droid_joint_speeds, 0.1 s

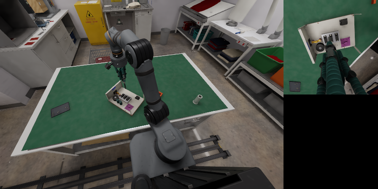R joints -12 -11 24 80 -28 90 11, 573 174 257, 2 -1 -100, -26 -96 1, 30. Torso joints 706. Base. Camera 12 153 771, 58 -13 -80, -22 -98 0

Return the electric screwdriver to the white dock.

[0.27, 0.03, -0.42, 0.39, -0.01, 0.03, -0.32, 0.99, 0.000, 0.000, 0.000, 0.00]
